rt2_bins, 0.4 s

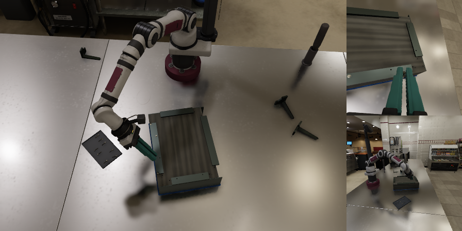R 534 -74 140, 22 63 -75, 97 -6 23, 6. Camera 981 36 1108, -54 -5 -84, -8 100 0

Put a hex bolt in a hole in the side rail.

0 149 161 132 181 138 110 255
